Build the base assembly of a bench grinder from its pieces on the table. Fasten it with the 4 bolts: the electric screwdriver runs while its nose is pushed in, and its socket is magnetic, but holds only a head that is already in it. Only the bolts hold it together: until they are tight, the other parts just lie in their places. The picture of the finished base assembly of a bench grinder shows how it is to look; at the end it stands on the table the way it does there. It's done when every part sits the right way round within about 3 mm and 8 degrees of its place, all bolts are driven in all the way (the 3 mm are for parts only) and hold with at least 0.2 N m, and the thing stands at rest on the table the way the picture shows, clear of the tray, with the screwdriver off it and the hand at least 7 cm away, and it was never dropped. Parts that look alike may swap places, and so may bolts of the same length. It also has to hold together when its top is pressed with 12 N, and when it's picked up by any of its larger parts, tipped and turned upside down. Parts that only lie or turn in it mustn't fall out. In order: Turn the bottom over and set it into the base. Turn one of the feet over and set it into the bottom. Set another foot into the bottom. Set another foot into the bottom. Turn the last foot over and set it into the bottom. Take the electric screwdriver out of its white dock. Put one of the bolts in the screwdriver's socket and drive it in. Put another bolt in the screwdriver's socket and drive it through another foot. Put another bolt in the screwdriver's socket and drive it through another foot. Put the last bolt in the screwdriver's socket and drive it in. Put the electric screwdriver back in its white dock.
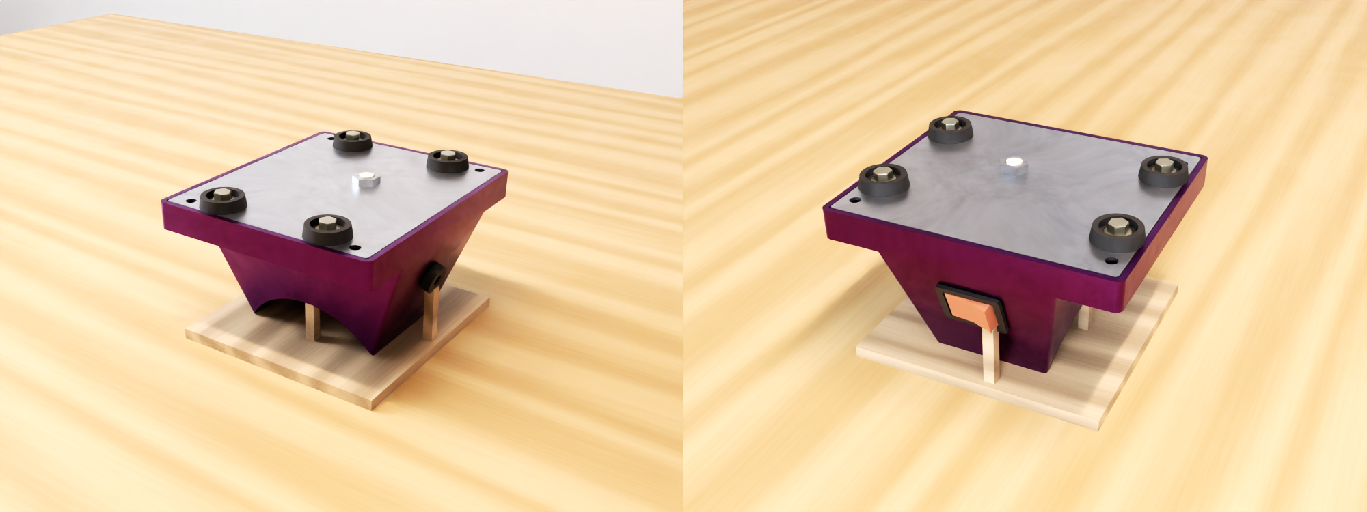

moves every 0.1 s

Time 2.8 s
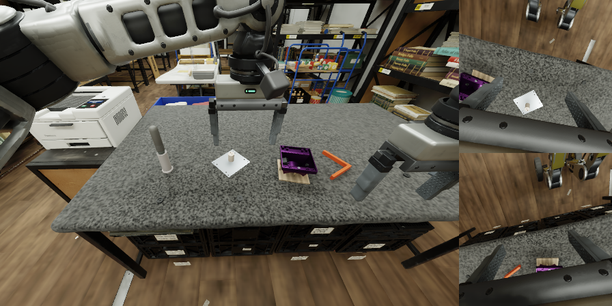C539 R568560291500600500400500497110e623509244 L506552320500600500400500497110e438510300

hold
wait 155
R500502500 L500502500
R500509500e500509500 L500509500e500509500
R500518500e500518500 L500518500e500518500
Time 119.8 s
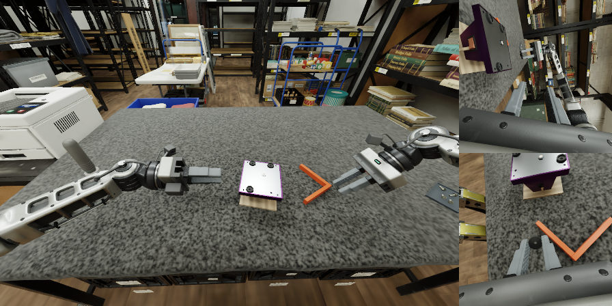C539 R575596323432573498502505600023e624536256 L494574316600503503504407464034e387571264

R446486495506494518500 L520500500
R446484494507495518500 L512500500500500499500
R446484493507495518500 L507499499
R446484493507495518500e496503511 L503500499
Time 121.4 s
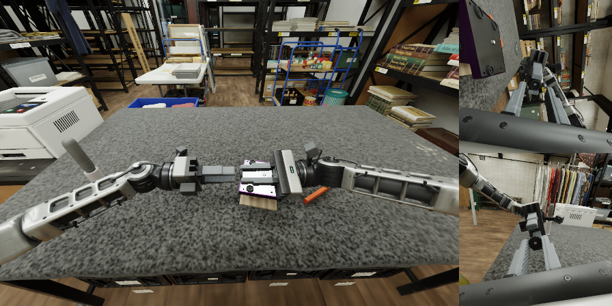C539 R504573316400500498498466594023e613552274 L501573315600500503501406466034e391573267

hold
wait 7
L502500500
L504501501
L507501501
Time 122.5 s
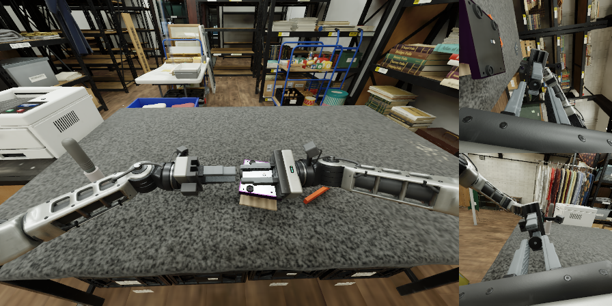C539 R504573316400500497498466594023e613552274 L501573316600500503501406466034e391573268

L508501501
L507500500
L506499500
L505499500
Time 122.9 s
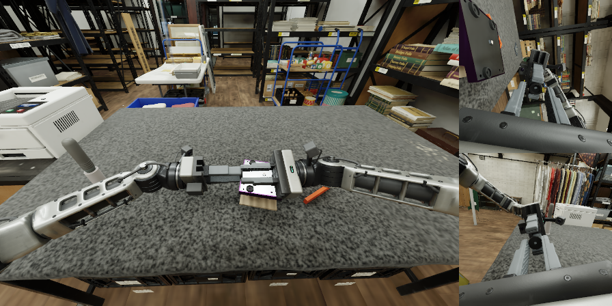C539 R504573316400500497498466594023e613552274 L505573316600500503501406466034e393574270

hold
hold
L500500500500500500466
hold
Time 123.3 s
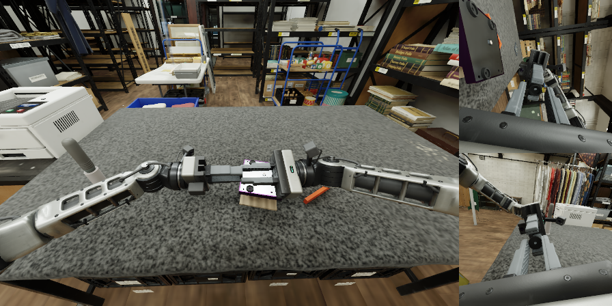C539 R504573316400500497498466594023e613552274 L505573316600500503501406466023e393574270

hold
hold
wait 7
R500500500500500500514
hold
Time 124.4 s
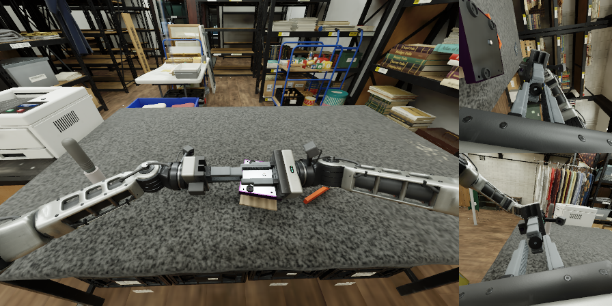C539 R504573316400500497498466594037e613552274 L505573316600500503501406466022e393574270

hold
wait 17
L499500500
R502500500 L498500500
R505500500 L496500500
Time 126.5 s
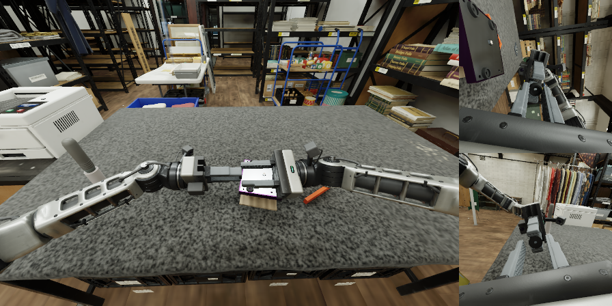C539 R505573316400500497497466594037e613552274 L505573316600500503501406466022e393574270

R509500500 L492500500
R513500501500500499500 L490500500501500501500
R519502501498500495500 L492501500504500504500
R526506503496501489500 L497504501509501509500
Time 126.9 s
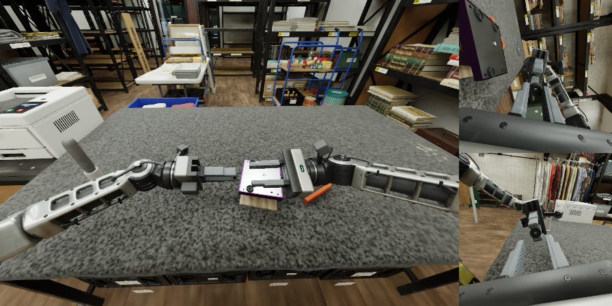C539 R512574316400505498496468595037e616549271 L501573316600504503505408462022e391572268

R533510506493502481500e512471489 L504507501515502515500
R538514508490502474500 L511510501520504521500
R544516510488504468500 L517512502524507525500
R549518510487506464500 L521512503526510527500
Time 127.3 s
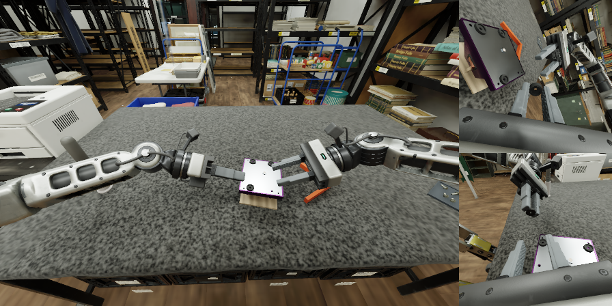C539 R530578320410544498491486599037e620536266 L507576317594535501527430434022e391559279

R552519510487509463500 L521514503526512528500
R553519510489510463500 L519514504525515529500
R553518511491511462500 L517513504524518529500e540460533
R554517512492513462500 L517512503522520529500
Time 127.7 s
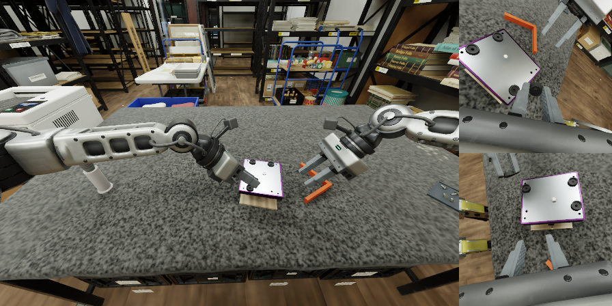C539 R553587324447585500505504600037e620527265 L515583318570571501528473408022e405543294

R554516511494514463500 L517512503519522528500
R551514509496513466500 L517511503516524528500
R542509508497511472500 L516509503513526528500
R531506505498508479500 L516508503511527527500
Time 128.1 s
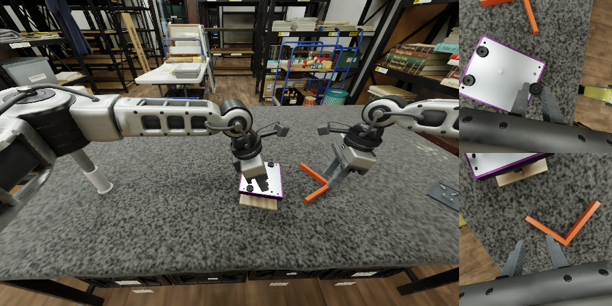C539 R573592328490599500525503597037e617522269 L522588320535594500496501400022e430531303

R519503503499505486500 L516508503508527526500
R510502502500503493500 L514509503505524523500
L511511502503519518500
L508511501502513512500
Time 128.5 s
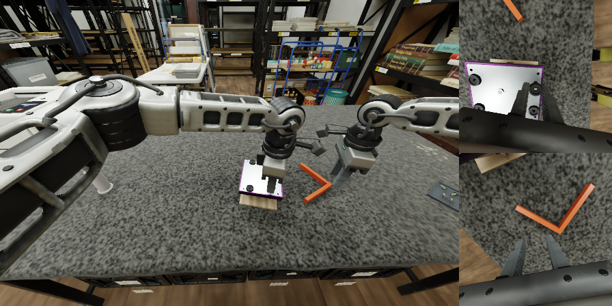C539 R577593329499600500529500596037e616521270 L528592321504600500463501407022e455527303

L504509500501507506500
L502507500
L500505500
L500502499500500500500
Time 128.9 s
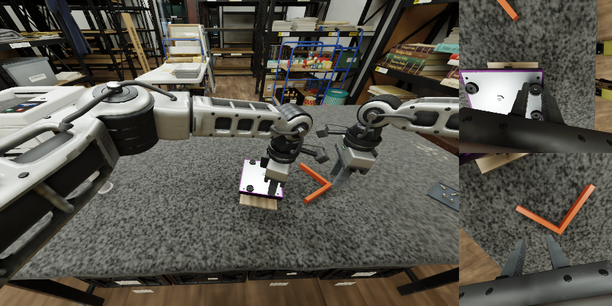C539 R577593329499600500529500596037e616521270 L529595321500600500459500409022e460528302

hold
L500500500
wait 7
L500501500
L500502500
